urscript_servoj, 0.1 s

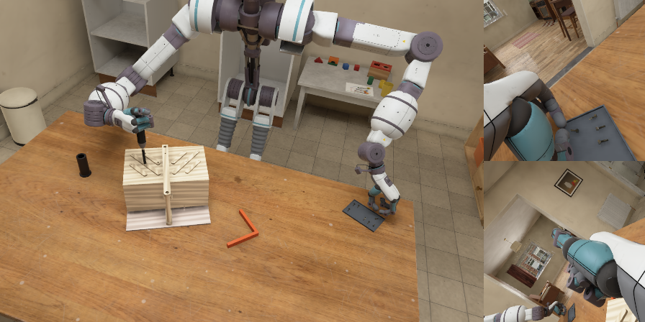R joints 37 39 -13 99 131 -71 17, 586 -161 364, -57 82 4, 82 57 4, 0, tips 84 118 98, 32 47 79, 7 44 69. L joints 63 95 -94 111 20 -53 129, 414 700 32, 11 -1 -99, -38 -92 -3, 0, tips 24 -46 133, 27 -71 135, 9 -54 93. Torso joints 518. Base. Camera 1587 381 1150, -74 -17 -65, -29 95 8
servoj([0.6442, 0.6812, -0.2347, 1.7229, 2.2802, -1.2450, 0.2893]) # right
rq_move(255) # right
set_thumb([0.084, 0.118, 0.098]) # right
set_index([0.032, 0.047, 0.079]) # right
set_middle([0.007, 0.044, 0.069]) # right
servoj([1.1023, 1.6549, -1.6405, 1.9371, 0.3537, -0.9232, 2.2490]) # left
rq_move(255) # left
set_thumb([0.024, -0.046, 0.133]) # left
set_index([0.027, -0.071, 0.135]) # left
set_middle([0.009, -0.054, 0.093]) # left
set_torso([0.518])
set_base([0.000, 0.000, 0.0000])

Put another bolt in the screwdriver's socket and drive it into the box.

servoj([0.6409, 0.6746, -0.2342, 1.7149, 2.2885, -1.2474, 0.2887]) # right
set_thumb([0.084, 0.117, 0.099]) # right
set_index([0.032, 0.050, 0.074]) # right
set_middle([0.007, 0.049, 0.068]) # right
servoj([1.1028, 1.6547, -1.6394, 1.9371, 0.3550, -0.9240, 2.2476]) # left
set_thumb([0.024, -0.047, 0.134]) # left
